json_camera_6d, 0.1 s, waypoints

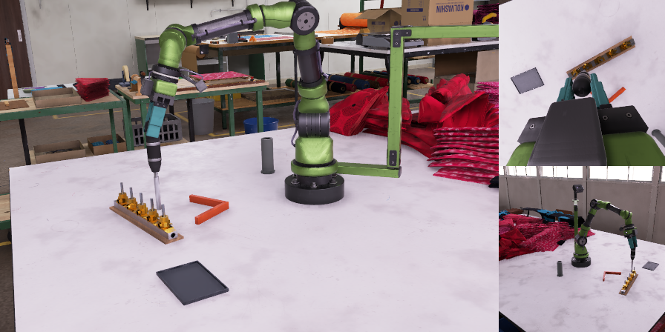R -232 -86 1309, -27 95 17, -33 -26 91, 33. Camera 540, -4 -96 -29
{"arm": {"position": [-0.232, -0.086, 1.309], "rotation": [-0.905, -0.192, -0.380, -0.327, -0.259, 0.909], "gripper": 0.033}}

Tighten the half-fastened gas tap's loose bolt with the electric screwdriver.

{"arm": {"position": [-0.233, -0.080, 1.311], "rotation": [-0.906, -0.189, -0.379, -0.326, -0.260, 0.909], "gripper": 0.000}}
